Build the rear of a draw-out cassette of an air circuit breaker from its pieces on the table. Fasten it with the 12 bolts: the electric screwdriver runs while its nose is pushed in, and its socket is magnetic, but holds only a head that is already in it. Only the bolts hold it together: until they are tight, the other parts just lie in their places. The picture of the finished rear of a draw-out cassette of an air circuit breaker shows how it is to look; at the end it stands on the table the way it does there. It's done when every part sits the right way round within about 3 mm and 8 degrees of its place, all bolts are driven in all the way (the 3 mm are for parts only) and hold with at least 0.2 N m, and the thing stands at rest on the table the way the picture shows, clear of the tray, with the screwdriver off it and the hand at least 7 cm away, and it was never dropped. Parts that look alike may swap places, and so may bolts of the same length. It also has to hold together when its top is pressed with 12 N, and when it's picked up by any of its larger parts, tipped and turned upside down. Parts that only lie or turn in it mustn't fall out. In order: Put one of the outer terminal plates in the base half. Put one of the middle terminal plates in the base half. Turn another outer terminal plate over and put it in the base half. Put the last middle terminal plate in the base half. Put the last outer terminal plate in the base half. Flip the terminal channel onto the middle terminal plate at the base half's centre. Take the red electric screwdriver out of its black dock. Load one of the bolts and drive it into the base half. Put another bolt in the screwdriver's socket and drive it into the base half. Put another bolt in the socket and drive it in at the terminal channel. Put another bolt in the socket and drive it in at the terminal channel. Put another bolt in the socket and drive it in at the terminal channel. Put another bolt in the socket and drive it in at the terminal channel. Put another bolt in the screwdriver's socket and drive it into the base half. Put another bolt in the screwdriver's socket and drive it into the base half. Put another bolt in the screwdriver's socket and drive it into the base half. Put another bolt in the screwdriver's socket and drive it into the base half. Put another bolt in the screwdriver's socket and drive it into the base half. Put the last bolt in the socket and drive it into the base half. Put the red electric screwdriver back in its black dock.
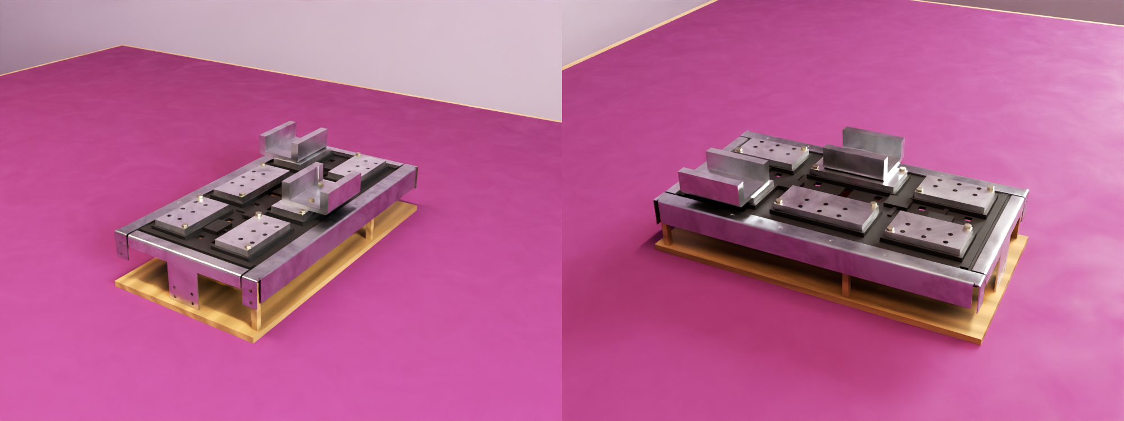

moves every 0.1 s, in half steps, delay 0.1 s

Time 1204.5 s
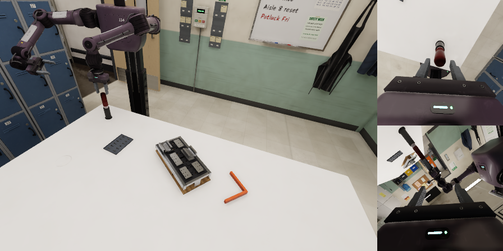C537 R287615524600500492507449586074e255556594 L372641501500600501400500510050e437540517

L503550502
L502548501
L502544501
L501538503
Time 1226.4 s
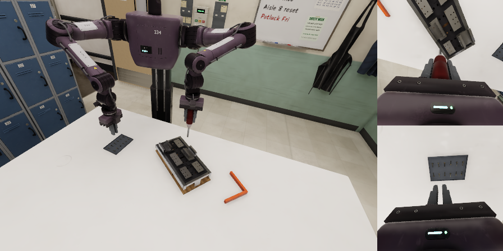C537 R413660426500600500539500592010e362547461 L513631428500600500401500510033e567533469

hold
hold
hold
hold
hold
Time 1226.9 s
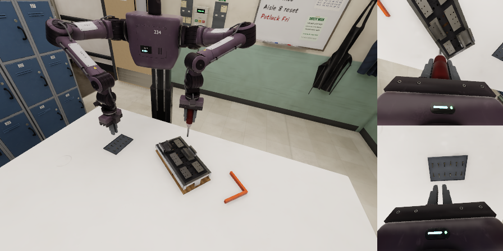C537 R413659427500600500539500592010e362547461 L512630428500600500401500510033e567533469

hold
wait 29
R499508502 L487496501500506500500
R499522502 L472496498500516500500
R499538502 L456496494500526500500
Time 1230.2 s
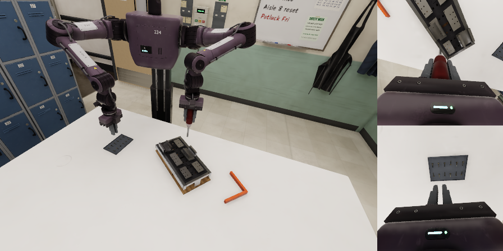C537 R413660427500600500539500592010e362548461 L512630428500600500401500512033e566533469

R497548498 L441496491500532500500
R497554498 L430496489500540500500
R498556499e513552499 L421496487498546499500
R500550500 L413496486497550501500
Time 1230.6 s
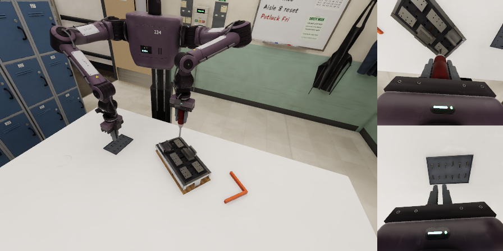C537 R413671426500600500539500592010e365555459 L499630425500600501407500536033e557531461

R499540502 L411496485500550500500
R499528502 L414496485500550500500
R499518502 L414496485499552502500e415490469
R499508502 L420496486500548500500
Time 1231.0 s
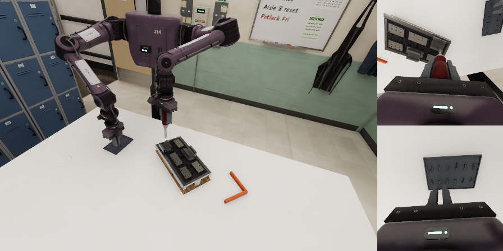C537 R413680426500600500539500592010e367562459 L480630421501600500428500569033e540529451

L429494488500542500500
L439494490499534502500
L453496494499528502500
L469496496500520500500
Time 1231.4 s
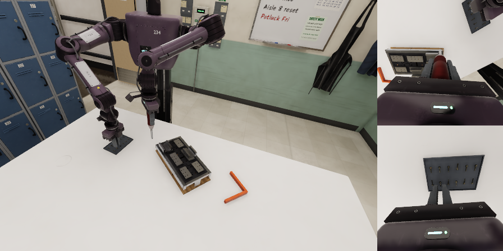C537 R413682425500600500539500592010e367563459 L463630418500600500454500589033e525527446

L482496498500514500500
L491496499
hold
hold
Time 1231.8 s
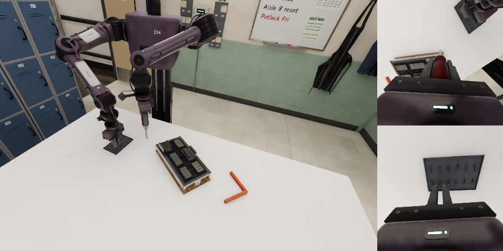C537 R413682425500600500539500592010e367563459 L458630417500600500465500594033e519527446

hold
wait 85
R503502502
R507514500
R508522498
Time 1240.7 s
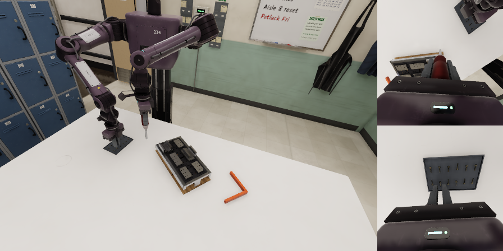C537 R413682425500600500539500592010e367564459 L458630417500600500465500594033e519527446

R508520498 L501498503
R506516502
R503512502
R501508503
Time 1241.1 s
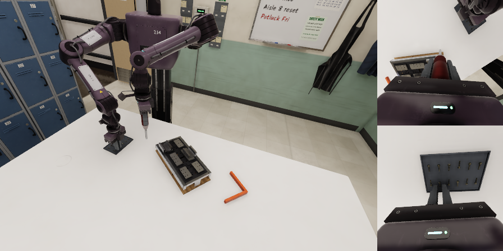C537 R414686425500600500539500592010e370567459 L458630417500600500465500594033e519527446

R501506503
R501504503
hold
R499498502500498500490
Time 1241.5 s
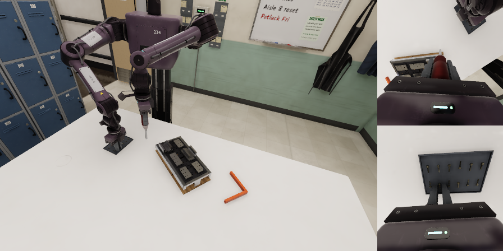C537 R415688425500600500539500592010e371568459 L458630417500600500465500594033e519527446

hold
hold
hold
hold
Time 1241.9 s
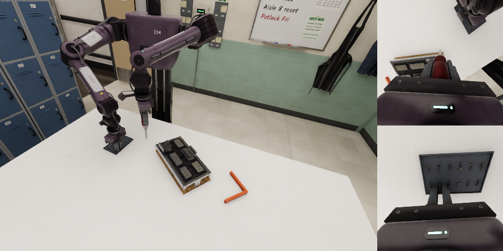C537 R414688425500600500538500593010e371568459 L458630417500600500465500594033e519527446

hold
hold
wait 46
R502494501
R502482501 L503496502
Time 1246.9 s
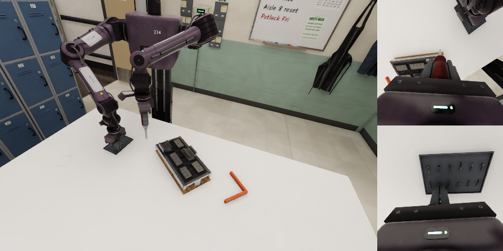C537 R414688425500600500538500593002e371568459 L458630417500600500465500594033e519527446

R503466502498498499500e495476497 L505496503
R508456503496486495500
R514458500491470489500 L502498504500502500500
R520472499484454484500e462492517
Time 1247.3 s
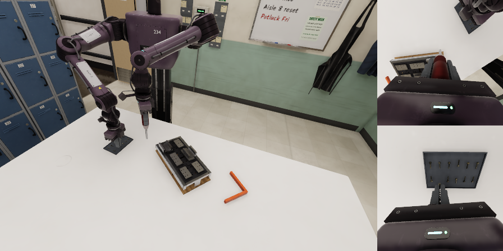C537 R416681425503600498530501595002e368563459 L458630417500600500465500594033e520527446

R526484498478444483500 L501496503
R531490497474438482500
R532488495471438482500e463508526
R531488497467438485500
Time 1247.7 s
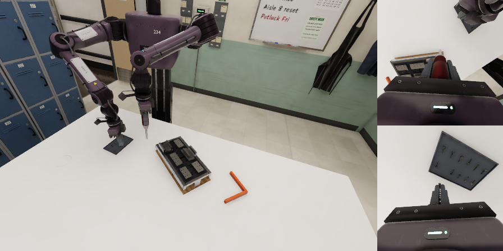C537 R422678424520597486488517598002e360561463 L458630417500600500465500594033e520527446

R530488499464440485500e466518528
R531488497460440487500
R530488499458442491500e474522528
R531486497454444493500
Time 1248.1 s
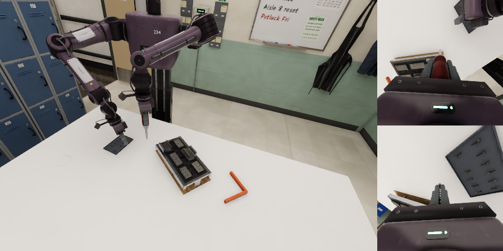C537 R428675423539588473450545574002e352564469 L458630417500600500465500594033e520527446

R530486499453446494500e481528524
R531486497449450497500
R530486499446452497500e492528519
R530484499444454500500
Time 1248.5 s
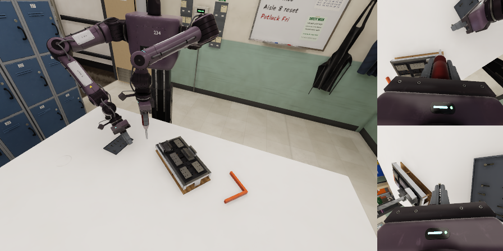C537 R435672422555574461430566527002e348569475 L458630417500600500465500594033e520527446

R527488499443456502500e502528511
R530486499440458503500e504538515
R530484499439464504500
R529484500436468505500
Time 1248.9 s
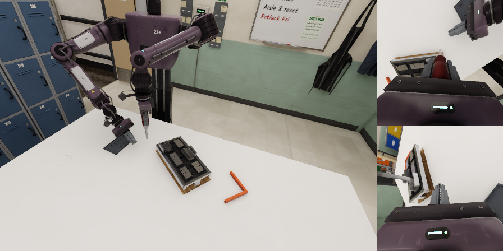C537 R441670421568556453428564474002e347575478 L458630417500600500465500594033e520527446

R529484500435468506500e516540509
R527484499434472508500
R527484499434478508500e522544507
R527484499436482509500
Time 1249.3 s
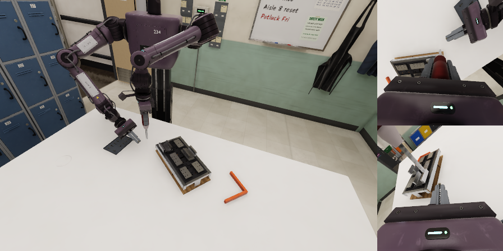C537 R447666420577535447436536432002e350583479 L458630417500600500465500594033e519527446

R527486496441486508500
R532488493458490505500
R535492488473494504500
R527496485
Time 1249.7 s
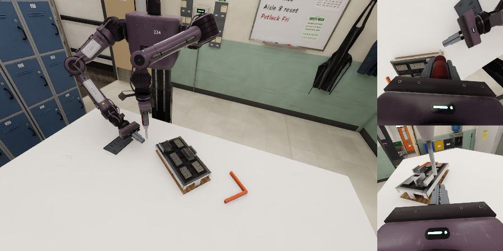C537 R454664419581518444443504418002e357591479 L458630417500600500465500594033e520527446

R517498490497500501500
R508498498
hold
hold
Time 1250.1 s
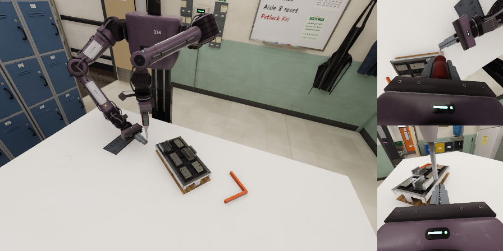C537 R457664417581517444443501418002e360592478 L458630417500600500465500594033e520527446

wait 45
L499498502
L496504499
L492508497
L494508498
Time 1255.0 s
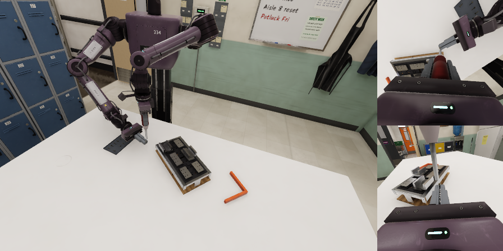C537 R457664417581517444443501418002e360592478 L458631417500600500465500594033e519528445

L497506501
L501504503
L501502503
L502500501
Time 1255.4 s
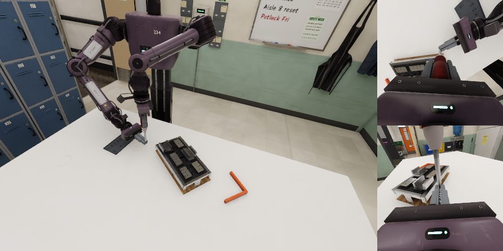C537 R457664417581517444443501418002e360592478 L457633417500600500465500594033e517529445

L502500501500492500500
L502498501498474499500
L504498501498458499500
L506498502500450500500
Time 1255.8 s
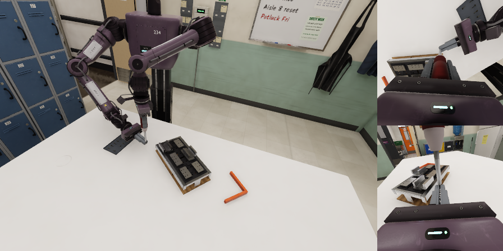C537 R457664417581517444443501418002e360592478 L457633416501600500457500590033e517530445

L505498503500448500500
L504500505498448499500
L501498506498446499500
L499498504498446499500
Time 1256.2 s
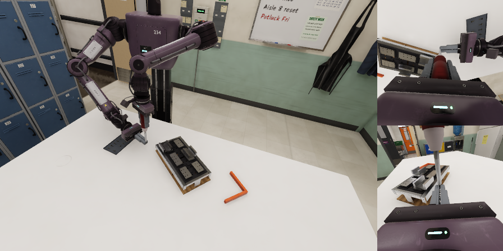C537 R457664417581517444443501418002e360592478 L457633416500600500425500566033e520533444

L499498502500448500500e492510497
L499498502500448500500
L500498500500444500500
L502498501500442500500
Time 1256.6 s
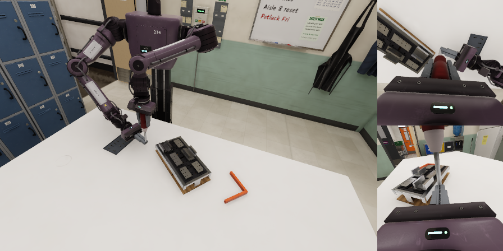C537 R457664417581517444443501418001e360592478 L457633416500600500405500530033e520536444

L504496501500438500500e498500499
L503496502500432500500e497496501
L502496504500430500500
L502498504498428499500e497500501
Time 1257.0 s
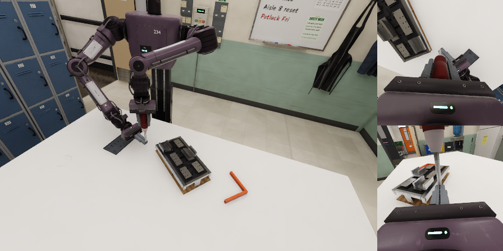C537 R457664416581517444443501418001e360592478 L457633416500600501402500482033e521537443

L502496504500430500500e496494499
L502496504500434500500
L502498504500440500500e496498499
L503500502500450500500e492492502
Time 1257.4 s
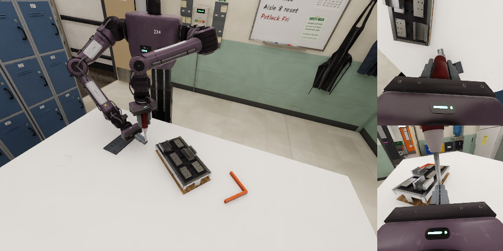C537 R457664417581517444443501418002e360592478 L457633417500600500425500434033e522538443

L502498504501462498500
L501498503501480498500
L501498503500492500500
L502498504
